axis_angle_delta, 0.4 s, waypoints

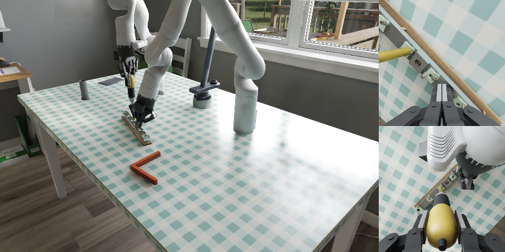R 408 -14 984, 1 1 -100, 85 53 1, 36. L 427 63 816, 18 -30 -94, -46 82 -35, 0. Camera 981 1032 1339, -59 -68 -44, -76 65 -1

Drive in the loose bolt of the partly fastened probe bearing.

right position: -0.1 -0.2 -0.6; rotation: -0.32 0.60 -0.73 0.8; gripper: 2.6
left position: 0.1 -0.1 -1.0; rotation: 0.41 0.35 0.84 0.9
